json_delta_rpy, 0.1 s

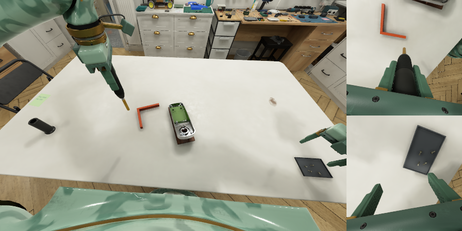R 336 -540 864, 0 1 -100, -85 -53 -1, 90. L 437 210 1070, 0 1 -100, -95 -32 0, 30. Base. Camera 159 5 1309, 57 4 -82, 7 -100 0

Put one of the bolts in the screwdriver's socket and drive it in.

{"right": {"position": {"x": -6.8, "y": -16.6, "z": -1.6}, "rotation": {"roll": -0.1, "pitch": 0.0, "yaw": -1.8}}, "left": {"position": {"x": 1.8, "y": -21.4, "z": -0.6}, "rotation": {"roll": 0.0, "pitch": -0.2, "yaw": -0.5}, "grip": 0.13}}
